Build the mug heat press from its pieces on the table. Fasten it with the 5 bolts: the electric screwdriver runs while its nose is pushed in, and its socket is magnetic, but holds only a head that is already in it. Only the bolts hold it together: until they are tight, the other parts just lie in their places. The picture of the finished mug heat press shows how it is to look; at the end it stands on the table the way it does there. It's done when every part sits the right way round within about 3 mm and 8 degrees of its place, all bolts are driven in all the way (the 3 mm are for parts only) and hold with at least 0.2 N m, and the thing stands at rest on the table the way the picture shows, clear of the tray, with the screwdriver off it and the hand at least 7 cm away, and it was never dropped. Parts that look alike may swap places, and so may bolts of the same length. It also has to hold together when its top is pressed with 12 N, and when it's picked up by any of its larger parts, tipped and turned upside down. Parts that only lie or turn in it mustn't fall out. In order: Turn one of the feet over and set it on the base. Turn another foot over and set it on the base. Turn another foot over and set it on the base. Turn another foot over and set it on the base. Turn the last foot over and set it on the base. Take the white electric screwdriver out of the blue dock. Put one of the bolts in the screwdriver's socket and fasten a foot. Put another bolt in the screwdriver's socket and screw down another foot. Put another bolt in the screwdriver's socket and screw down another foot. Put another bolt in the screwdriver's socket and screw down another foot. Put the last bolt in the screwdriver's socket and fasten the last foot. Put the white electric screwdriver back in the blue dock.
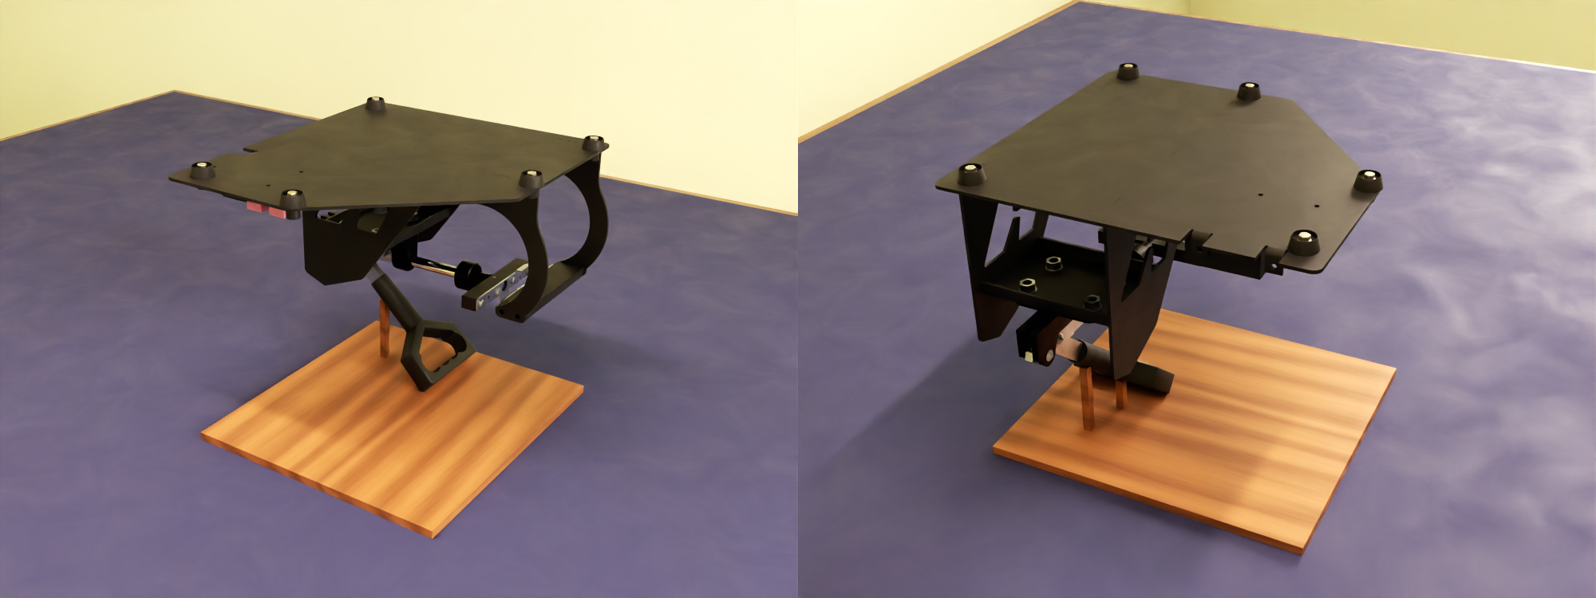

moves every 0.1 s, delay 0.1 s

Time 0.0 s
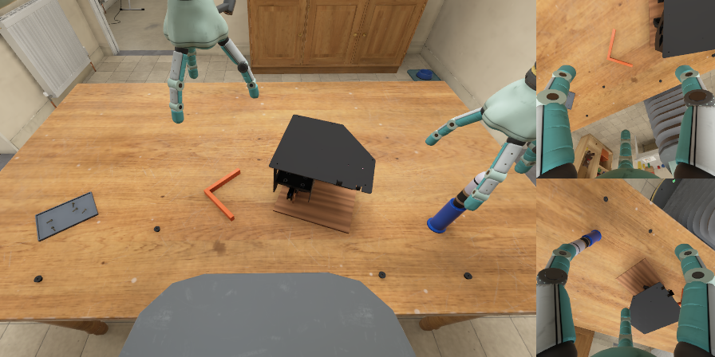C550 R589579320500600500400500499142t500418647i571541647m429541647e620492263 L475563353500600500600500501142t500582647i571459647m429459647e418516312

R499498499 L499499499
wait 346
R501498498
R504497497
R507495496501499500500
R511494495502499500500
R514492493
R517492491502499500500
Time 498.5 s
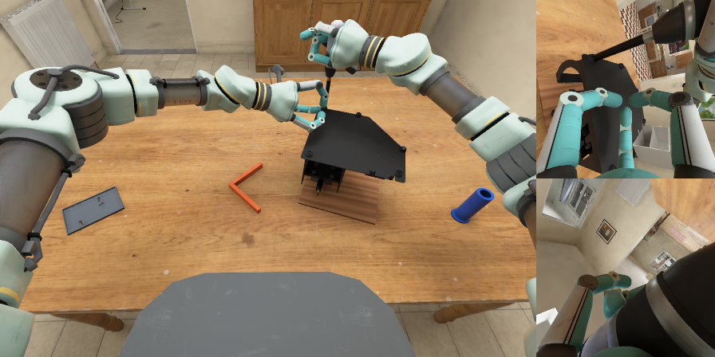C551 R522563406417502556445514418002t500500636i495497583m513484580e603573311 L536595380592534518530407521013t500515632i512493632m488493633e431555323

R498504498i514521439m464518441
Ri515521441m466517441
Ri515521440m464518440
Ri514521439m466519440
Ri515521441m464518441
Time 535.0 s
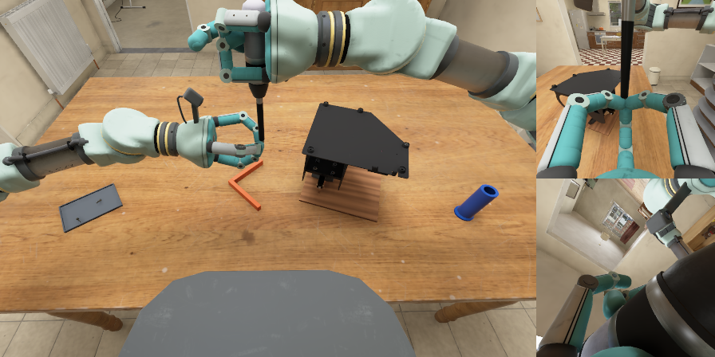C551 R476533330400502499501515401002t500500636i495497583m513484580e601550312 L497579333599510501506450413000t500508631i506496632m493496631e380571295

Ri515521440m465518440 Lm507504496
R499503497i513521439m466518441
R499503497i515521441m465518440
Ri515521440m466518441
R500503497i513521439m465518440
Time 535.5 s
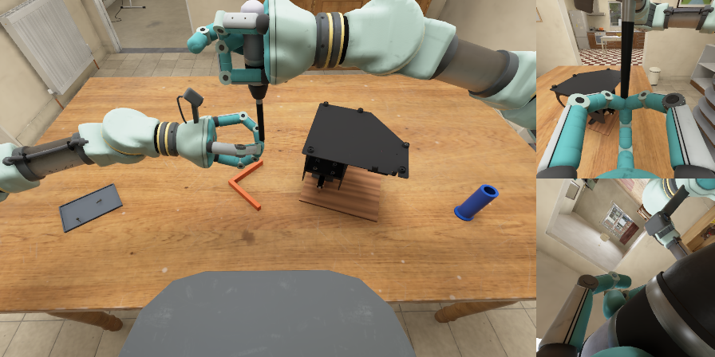C551 R476534330400503499501515401002t500500636i495497583m513484580e601549312 L497579333599510501506450413000t500508632i506496632m493496632e380571295

R500503498i515521441m466518441
Ri515521440m465518440
R499503498i513521439m466518441
Ri515521441m465518440
Ri515521440m466518441
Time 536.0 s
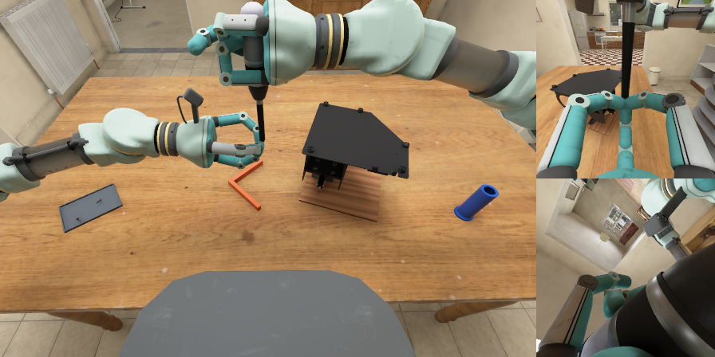C551 R476535330400503499501515401002t500500636i495497583m513484580e601549312 L497579333599510501506450413000t500508632i506495632m492495632e380571295

R499501497i513521439m465518440 Lt500496497
R500499497i515521441m466518441 Li496505495
R501496497i514521440m465518440
R503494498i513521439m466518441
R503492498i515521441m465518440
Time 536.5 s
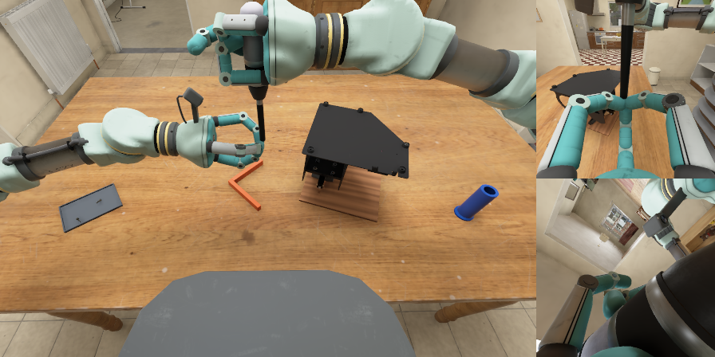C551 R476534329400503499501516401002t500500636i495497583m514484580e601549312 L497579333599510501506450413000t500508632i505495632m493496632e380571295

R502490499i515521440m466518441
R501487499i513521439m465518440 Lt500495497i494505495
R501486499i515521441m466518441 Lt500497498i496503497m505503497
R501486498i514521440m465518440 Li497503497m504502498
Ri513521439m466518441
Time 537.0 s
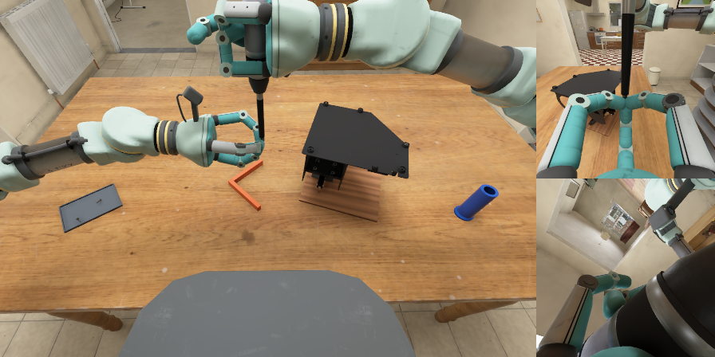C551 R476531330400501499501515401002t500500636i495497583m514484580e601548312 L497578333599510501506451413000t500508632i506496632m493497632e379570295

Ri515521441m465518440
Ri514521440m466518441 Li496503497
Ri513521439m465518440
Ri515521441m466518441
Ri514521440m465518440
R500498498i513521439m466518441
Ri515521441m465518440
Ri514521440m466518441
Ri513521439m465518440
Ri515521441m466518441
Ri514521440m465518440
Ri513521439m466518441
Ri515521441m465518440
Ri514521440m466518441
Ri513521439m465518440
Ri515521441m466518441
Ri514521440m465518440
Ri513521439m466518441
Ri515521441m465518440
Ri514521440m466518441
Ri513521439m465518440
Ri515521441m466518441
Ri514521440m465518440
Ri513521439m466518441
Ri515521441m465518440
Ri514521440m466518441
Ri513521439m465518440
Ri515521441m466518441
Ri514521440m465518440
Ri513521439m466518441
Ri515521441m465518440
Ri514521440m466518441
Ri513521439m465518440
Ri515521441m466518441
Ri514521440m465518440
Ri513521439m466518441
Ri515521441m465518440
Ri514521440m466518441
Ri513521439m465518440
Ri515521441m466518441
Ri514521440m465518440
Ri513521439m466518441
Ri515521441m465518440
Ri514521440m466518441
Ri513521439m465518440
Ri515521441m466518441
Ri514521440m465518440
Ri513521439m466518441
Ri515521441m465518440
Ri514521440m466518441
Ri513521439m465518440
Ri515521441m466518441
Ri514521440m465518440
Ri513521439m466518441
Ri515521441m465518440
Ri514521440m466518441
Ri513521439m465518440
Ri515521441m466518441
R500499499i514521440m465518440
R500501499i513521439m466518441
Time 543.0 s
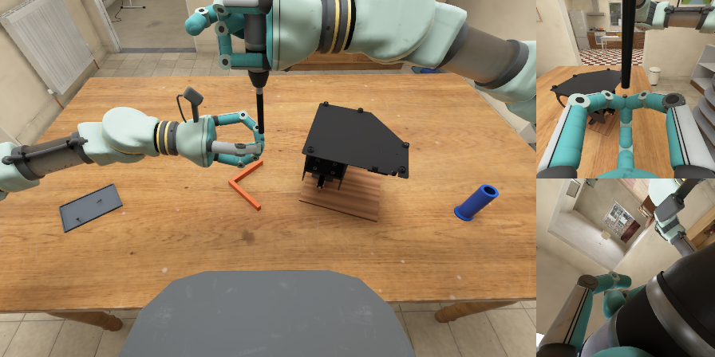C551 R476529329400501499501515401002t500500636i495497583m514484580e601547312 L497579333599510501506450413000t500508632i506496632m494497632e380570295

R501502499i515521441m465518440
R501503498i514521440m466518441
R502503498i513521439m465518440
R501503498i515521441m466518441
R501503499i514521440m465518440
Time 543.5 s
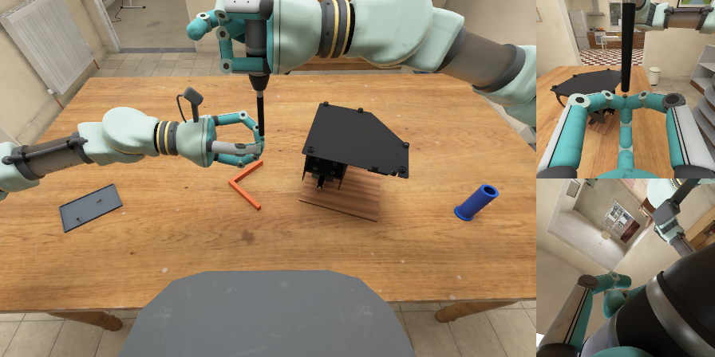C551 R477530330400501499501515401002t500500636i495497583m514484580e601548312 L497579333599510501506450413000t500508632i506496632m494497632e380570295

R501502499i513521439m466518441
Ri515521441m465518440
Ri514521440m466518441
Ri513521439m465518440
Ri515521441m466518441
Ri514521440m465518440
Ri513521439m466518441
Ri515521441m465518440
Ri514521440m466518441
Ri513521439m465518440
Ri515521441m466518441
Ri514521440m465518440
Ri513521439m466518441
Ri515521441m465518440
Ri514521440m466518441
Ri513521439m465518440
Ri515521441m466518441
Ri514521440m465518440
Ri513521439m466518441
Ri515521441m465518440
Ri514521440m466518441
Ri513521439m465518440
Ri515521441m466518441
Ri514521440m465518440
Ri513521439m466518441
Ri515521441m465518440
Ri514521440m466518441
Ri513521439m465518440
Ri515521441m466518441
R500499498i514521440m465518440
R500500498i513521439m466518441
R500501498i515521441m465518440
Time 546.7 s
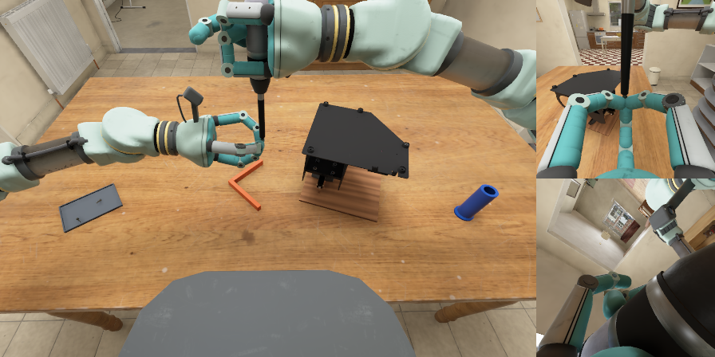C551 R477532330400501499501515401002t500500636i495497583m514484580e601550312 L497579333599510501506450413000t500508632i506496632m494497632e380570295

R500501498i514521440m466518441
R500501498i513521439m465518440
R500501499i515521441m466518441
R500501499i514521440m465518440
R499502498i513521439m466518441
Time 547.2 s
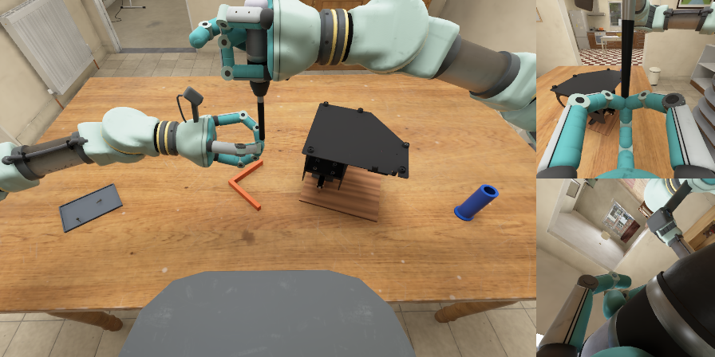C551 R477533330400501499501515401002t500500636i495497583m514484580e601550312 L497579333599510501506450413000t500508632i506496632m494497632e380570295

R499502498i515521441m465518440
R499503498i514521440m466518441
R499503498i513521439m465518440
R499503498i515521441m466518441
R499503498i515521440m465518440
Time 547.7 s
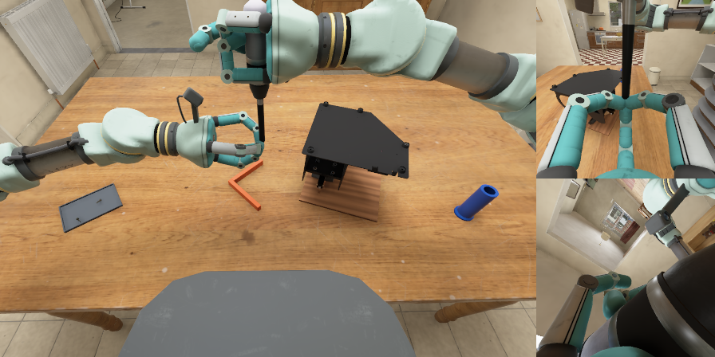C551 R476534330400502499501515401002t500500636i495497583m514484580e601550312 L497579333599510501506450413000t500507632i506495632m493496632e380571295

R499503499i513521439m466518441 Lt500497498m505503497
Ri515521441m465518440 Lt500496497i495504495m506503496
R499502499i515521440m466518441 Li494505495m507504495
R499502498i513521439m465518440 Lt500495497
R499503498i515521441m466518441
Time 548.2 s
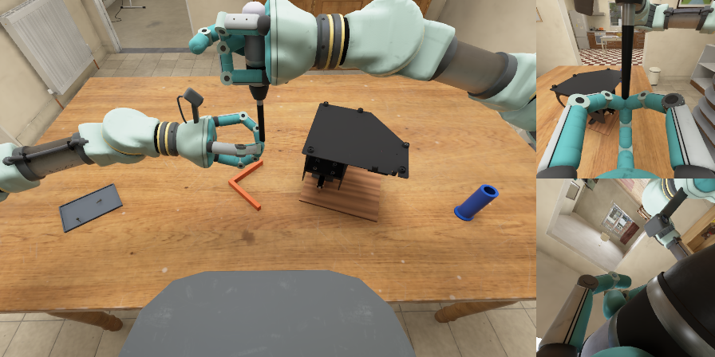C551 R476535330400502499501515401002t500500636i495497583m514484580e601550312 L497579333599510501506450413000t500507632i506495632m493496632e380571295

R499503498i514521440m465518440
Ri513521439m466518441
R499502497i515521441m465518440
R499502497i514521440m466518441
R499503497i513521439m465518440 Li494506494
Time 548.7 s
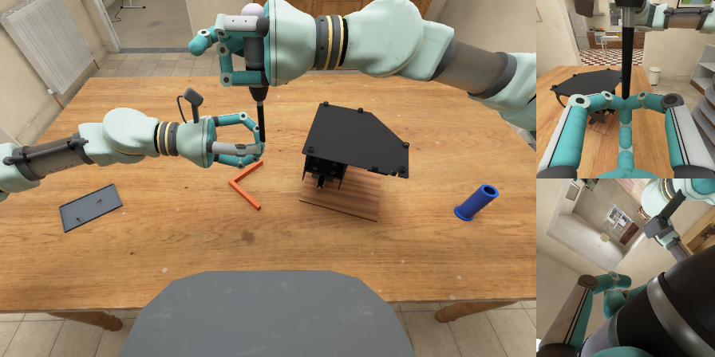C551 R476535330400503499501515401002t500500636i495497583m514484580e601549312 L497579333599510501506450413000t500506633i505495633m492495632e380571295

Ri515521441m466518441
R500501498i514521440m465518440
R501498498i513521439m466518441
R502495498i515521441m465518440
R503493498i514521440m466518441
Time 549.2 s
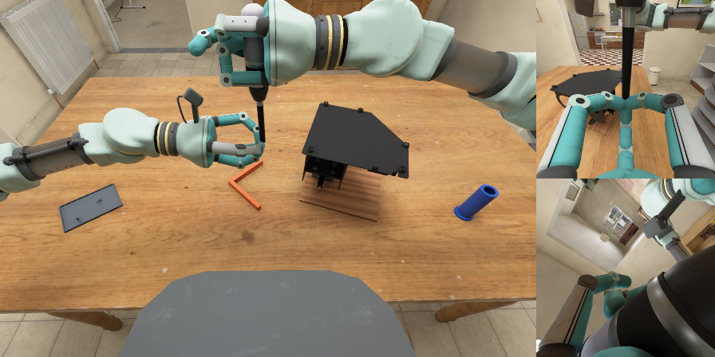C551 R476535330400503499501515401002t500500636i495497583m514484580e601549312 L497579333599510501506450413000t500506633i505495633m492495632e380571295

R504491498i513521439m465518440
R504489498i515521441m466518441
R503487498i514521440m465518440 Li493506494m509505495
R501485498i513521439m466518441 Lt500497498i496504497m505503498
R500487498m465518440 Lm505502497
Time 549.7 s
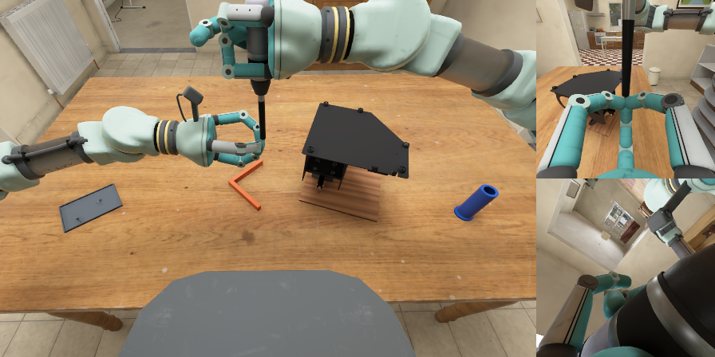C551 R477532330400501499501515401002t500500636i495497583m514484580e601550312 L498578333599510501506451413000t500507633i505495633m494497632e380570295

R499491498i515521441m466518441 Lm505502497
Ri514521440m465518440 Lt500496497i495504496m506503496
R500499498i513521439m466518441 Lt500495497i494505495m507503496
Rm465518440 Lt500495496i493505494m508504495
R501499498i515521441m466518441 Lt500494496
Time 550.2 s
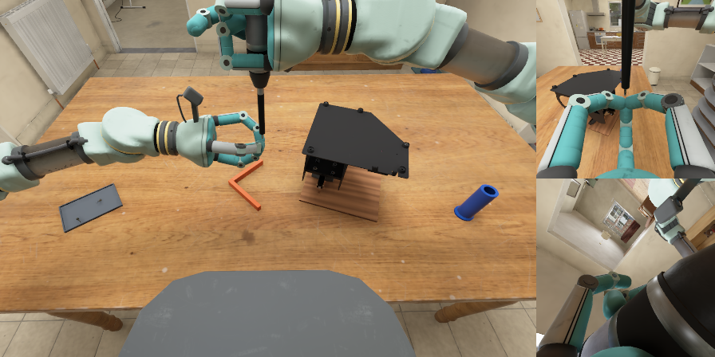C551 R477529330400501499501515401002t500500636i495497583m514484580e601548312 L497579333599510501506450413000t500507633i505495633m494497632e380570295

Ri514521440m465518440
Ri513521439m466518441 Li493506494
Rm465518440
Ri515521441m466518441
Ri514521440m465518440
Ri513521439m466518441
Rm465518440
Ri515521441m466518441
Ri514521440m465518440
Ri513521439m466518441
Rm465518440
Ri515521441m466518441
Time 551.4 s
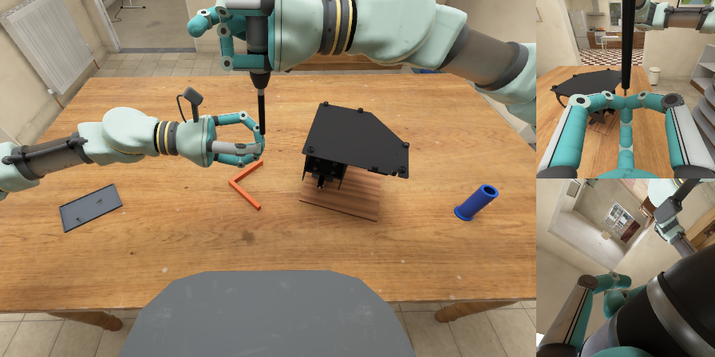C551 R477529330400501499501515401002t500500636i495497583m514484580e601548312 L497579333599510501506450413000t500507633i505495633m494497632e380570295

Ri514521440m465518440
Ri513521439m466518441
Rm465518440
Ri515521441m466518441
Ri514521440m465518440
Ri513521439m466518441
Rm465518440
Ri515521441m466518441
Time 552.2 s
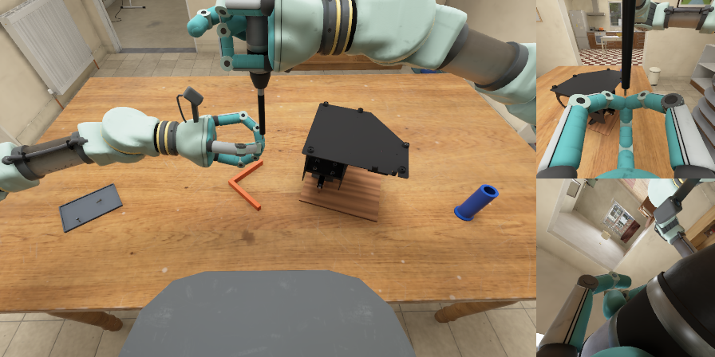C551 R477529330400501499501515401002t500500636i495497583m514484580e601548312 L497579333599510501506450413000t500507633i505495633m494497632e380570295

Ri514521440m465518440
Ri513521439m466518441
Rm465518440
Ri515521441m466518441
Ri514521440m465518440
Ri513521439m466518441
Rm465518440
Ri515521441m466518441
Ri514521440m465518440
Ri513521439m466518441
Rm465518440
Ri515521441m466518441
Ri514521440m465518440
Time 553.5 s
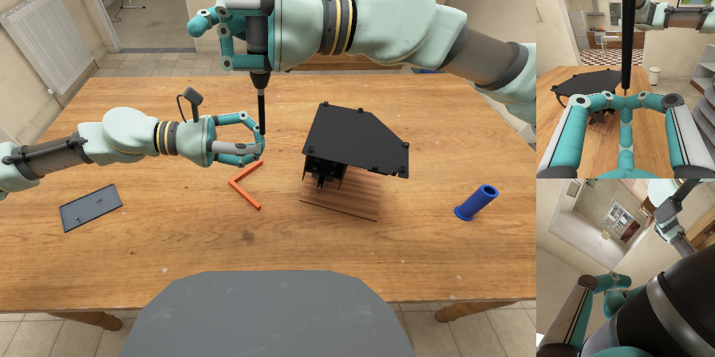C551 R477529330400501499501515401002t500500636i495497583m514484580e601548312 L497579333599510501506450413000t500507633i505495633m494497632e380570295

Ri513521439m466518441
Rm465518440
Ri515521441m466518441
Ri514521440m465518440
Ri513521439m466518441
Rm465518440
Rm466518441
Ri515521441m465518440
Ri514521440m466518441
Ri513521439m465518440
Rm466518441
Rm465518440
Ri515521441m466518441
Ri514521440m465518440
Ri513521439m466518441
R500497498m465518440
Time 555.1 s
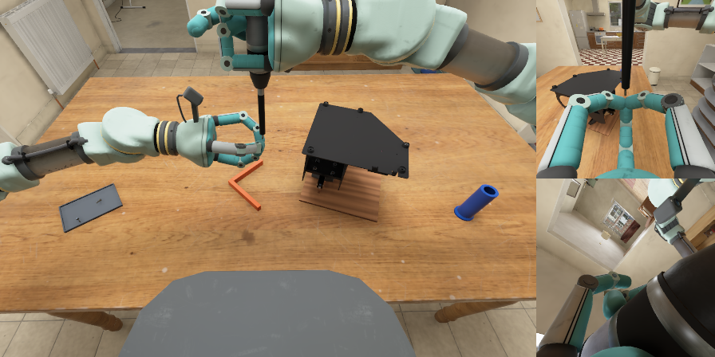C551 R477529330400501499501515401002t500500636i495497583m514484580e601548312 L497579333599510501506450413000t500507633i505495633m494497632e380570295

R501495500m466518441 Lt500495496i493505494
R504493503i515521441m465518440 L499498498t500498497i497503496m504502496
R509493508500501499500i514521440m466518441 L497498498t500503499i502500499m499498499
R516495516500503499500i513521439m465518440 L492497498t500507500i507497500m494496500
R524498523500504500500m466518441 L490497501m494496501
R534504532501507500500m465518440 L491497508498500500500
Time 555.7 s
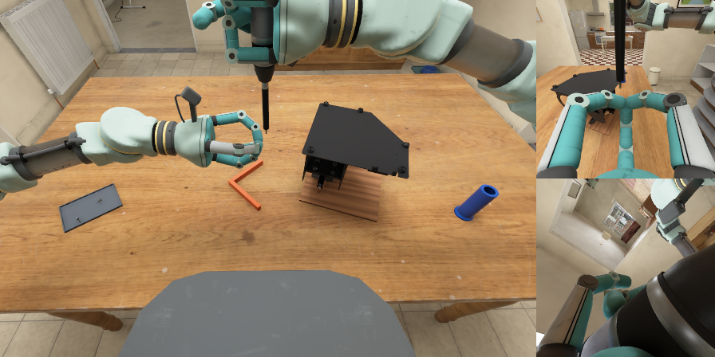C551 R479528332400501500500514401002t500500636i495497583m514484580e602548311 L496578333599510501506450413003t500510632i508495632m492496632e379570294

R540509537501508499500i515521441m466518441 L500498517495499501500
R546511543501511499500i514521440m465518440 L518500525488497502500
R548512545500513499500i513521439m466518441 L537502529481495503500
R550513547500515500500m465518440 L551505533473492505500
R551513547500516500500m466518441 L559507535467490506500
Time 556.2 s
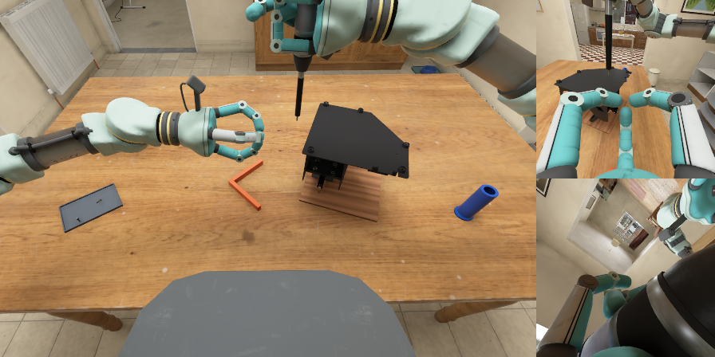C551 R495531348401501512488515402002t500500636i495497583m514484580e610555306 L499579341599512502509441419012t500514633i512493633m487493633e383569298

R552511546500516499500i515521441m465518440 L562506536462488506500e558466546
R551510545500517499500i514521440m466518441 L562505535460486505500
R550510545501517499500i513521439m465518440 L562504534459484505500
R548511546501517499500m466518441 L562503532459483505500
R547513548501516499500m465518440 L562504531461483504500
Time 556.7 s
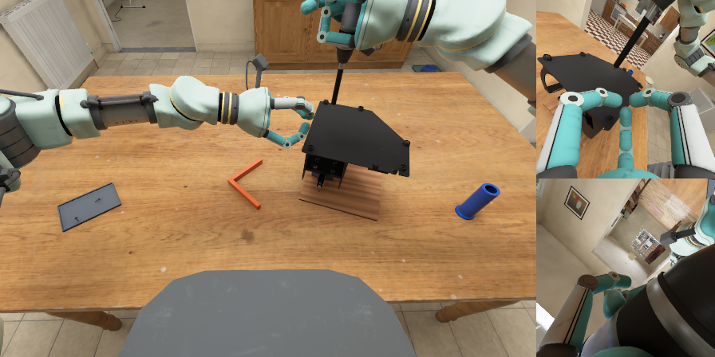C551 R516536368406501534466515407002t500500636i495497583m514484580e616558299 L523581355597522509524411462012t500514633i512493633m487493633e405555316

R546515548500515499500m466518441 L560506530464483503500
R544517546500513499500m465518440 L557509529470485502500
R540518541500511499500i515521441m466518441 L551510524477488501500
R533517534500508499500m465518440 L538511517486492501500
R525516526500506499500i514521440m466518441 L524510509493495500500
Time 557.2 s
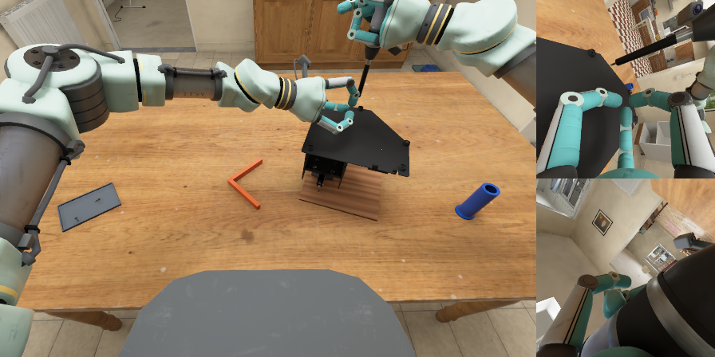C551 R535542389415501552449516416002t500500636i495497583m514484580e617562298 L548584368593533515531406513013t500514633i512493633m487493633e434545324

R515513516500504499500m465518440 L511506503
R507512508m466518441 L504503500
R503508502m465518440
R501505500m466518441
Rm465518440
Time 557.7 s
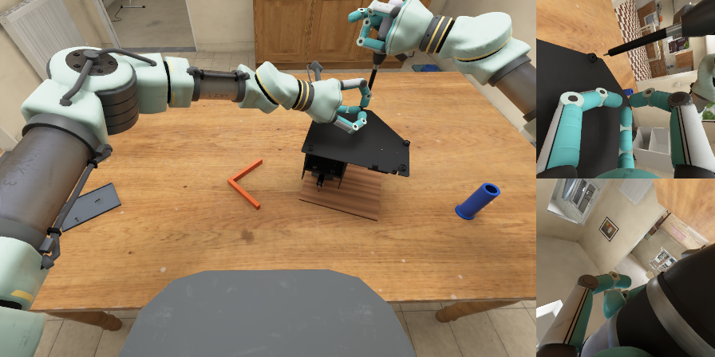C551 R542549396418501557444516419002t500500636i495497583m514484580e615566298 L554587371593534517530407520013t500514633i512493633m487493633e441547324

Rm466518441
Rm465518440
Rm466518441
Rm465518440
Rm466518441
Rm465518440
Rm466518441
Rm465518440
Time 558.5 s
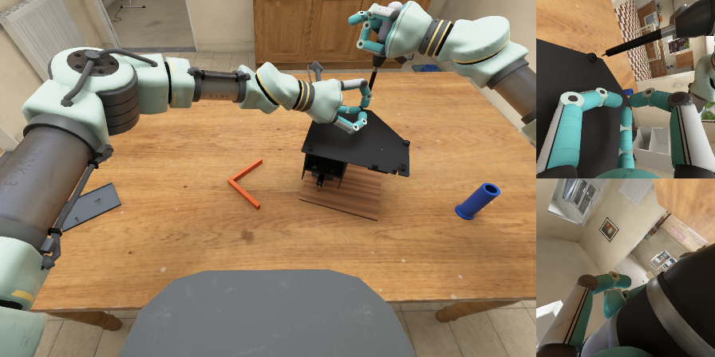C551 R542550396418501557444516419002t500500636i495497583m514484580e615566298 L554587371593534517530407520013t500514633i512493633m487493633e442547324

Rm466518441
Rm465518440
Rm466518441
Rm465518440
Rm466518441
Rm465518440
Rm466518441
Rm465518440
Rm466518441
Rm465518440
Rm466518441
Rm465518440
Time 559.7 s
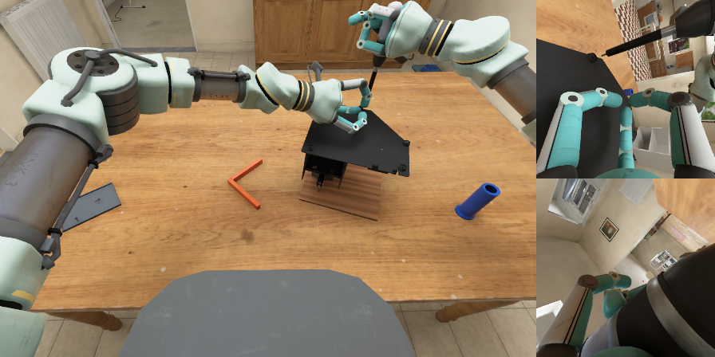C551 R543550396418501557444516419002t500500636i495497583m514484580e615566298 L554587371593534517530407520013t500514633i512493633m487493633e442547324

Rm466518441
Rm465518440
Rm466518441
Rm465518440
Rm466518441
Rm465518440
Rm466518441
Rm465518440
Rm466518441
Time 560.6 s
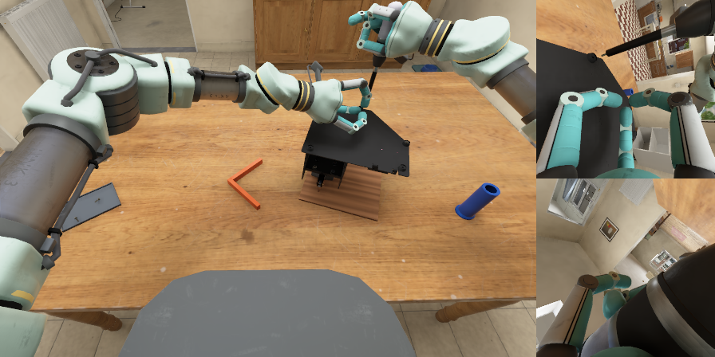C551 R542550396418501557444516419002t500500636i495497583m514484580e615566298 L554587371593534517530407520013t500514633i512493633m487493633e442547324

Rm465518440
Rm466518441
Rm465518440
Rm466518441
Rm465518440
Rm466518441
Rm465518440
Rm466518441
Rm465518440
Rm466518441
Rm465518440
Rm466518441
Rm465518440
Rm466518441
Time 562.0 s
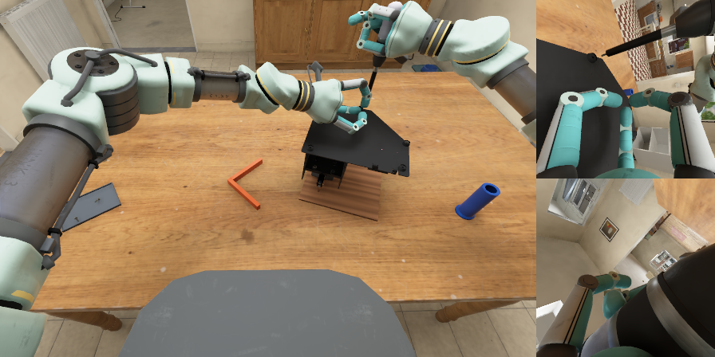C551 R542550396418501557444516419002t500500636i495497583m514484580e615566298 L554587371593534517530407520013t500514633i512493633m487493633e442547324

Rm465518440
R497498498m466518441
R496499499m465518440
R495500499m466518441
R495501500m465518440
R496502499m466518441
R497502499m465518440
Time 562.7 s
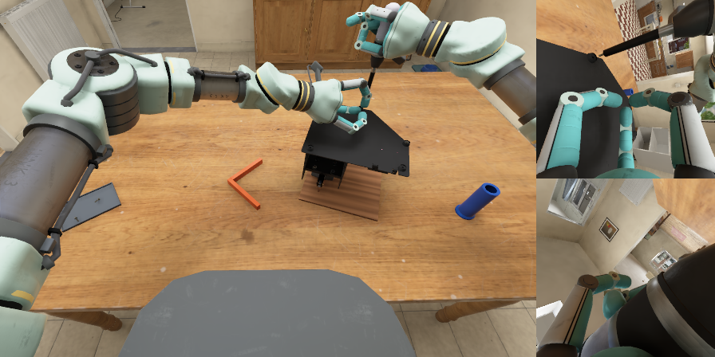C551 R541550397418501557444516419002t500500636i495497583m514484580e615567299 L554587371593534517530407520013t500514633i512493633m487493633e442547324

R498501499m466518441
R498501499m465518440
Rm466518441
R499500498m465518440
R499500498m466518441
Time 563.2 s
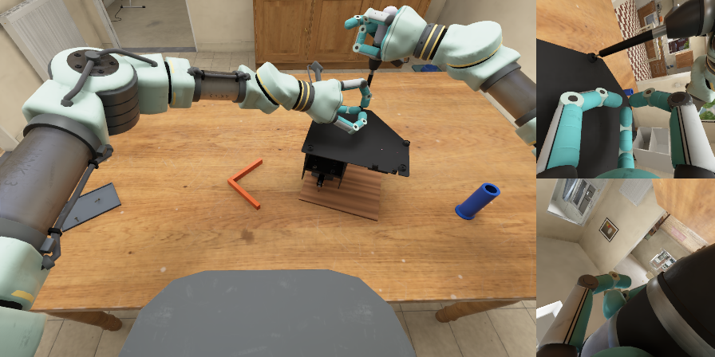C551 R541552397418501557444516419002t500500636i495497583m514484580e614568299 L554587371593534517530407520013t500514633i512493633m487493633e442547324

R499500498m465518440
R499500498m466518441
Rm465518440
R499499497m466518441
R499499497m465518440
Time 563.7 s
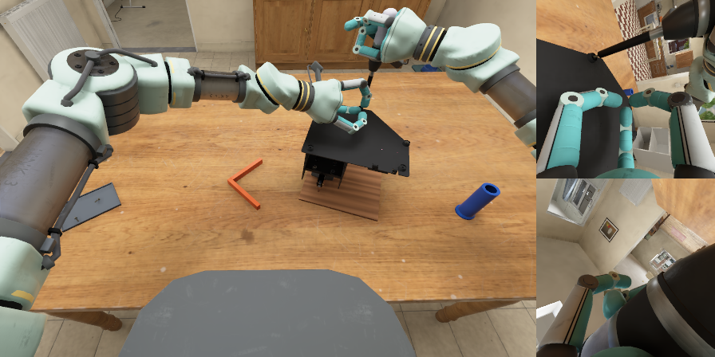C551 R541553397418501557444516419002t500500636i495497583m514484580e614568299 L554587371593534517530407520013t500514633i512493633m487493633e442547324

R498500497m466518441
R498500498m465518440
Rm466518441
R498501499m465518440
R499501499499500500500m466518441
R499498499500500499500m465518440
R499498498500500500500m466518441
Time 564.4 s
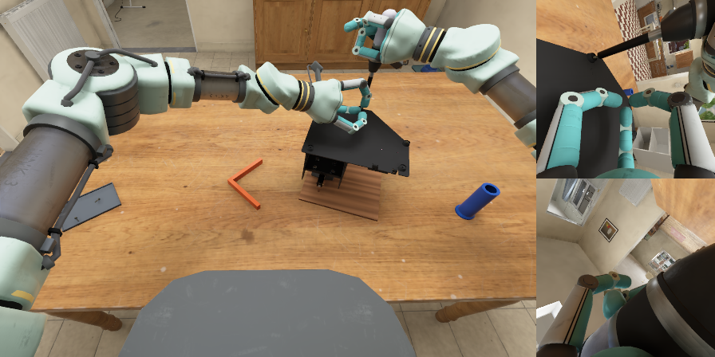C551 R541553397418501557444516419002t500500636i495497583m514484580e615568299 L554587371593534517530407520013t500514633i512493633m487493633e442547325

Rm465518440
Rm466518441
Rm465518440
Rm466518441
Rm465518440
Rm466518441
Rm465518440
Rm466518441
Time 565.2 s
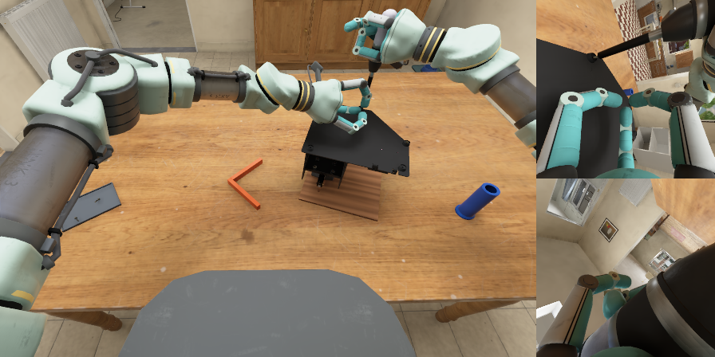C551 R541553396418501557444517419002t500500636i495497583m514484580e615568299 L554587371593534517530407520013t500514633i512493633m487493633e442547324

Rm465518440
Rm466518441
Rm465518440
Rm466518441
Rm465518440
Rm466518441
Rm465518440
Rm466518441
Rm465518440
Rm466518441
Rm465518440
Rm466518441
Rm465518440
Rm466518441
Rm465518440
Rm466518441
Rm465518440
Rm466518441
Rm465518440
R499498499m466518441
R499497499499500500500m465518440
R499495499m466518441
Rm465518440
R498495499m466518441
